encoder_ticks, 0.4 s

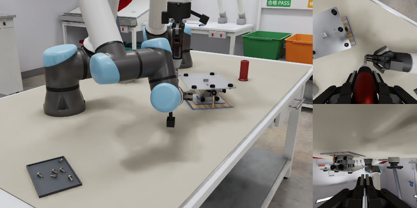R joints -23 24 118 74 49 15, 433 -258 81, -40 87 -29, -91 -42 0, 3. L joints 51 37 57 93 90 77, 427 -239 235, -2 2 -100, 44 -90 -3, 38. Camera 962 -1166 433, -52 78 -34, 83 56 0
1791,2323,3388,2890,2604,2217,3,2624,2467,2698,3107,3070,2922,38

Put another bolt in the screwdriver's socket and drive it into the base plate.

1791,2323,3387,2888,2604,2216,0,2623,2463,2706,3117,3066,3136,28
